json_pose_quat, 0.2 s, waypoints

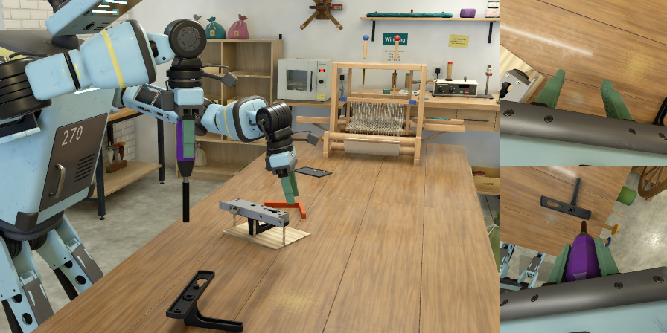R 531 -350 400, 0 0 -100, 50 -87 0, 34. L 673 43 203, 25 1 -97, 1 -100 0, 55. Base. Camera 908 -1363 637, -23 94 -24, 97 24 1
{"right": {"position": [0.531, -0.350, 0.400], "rotation": [0.001, 0.966, 0.260, 0.001], "gripper": 0.034}, "left": {"position": [0.673, 0.043, 0.203], "rotation": [0.002, -0.992, -0.004, -0.128], "gripper": 0.055}, "base": [0.000, 0.000, 0.000]}

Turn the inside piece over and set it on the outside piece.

{"right": {"position": [0.531, -0.351, 0.401], "gripper": 0.000}, "base": [-0.009, -0.036, 0.000]}
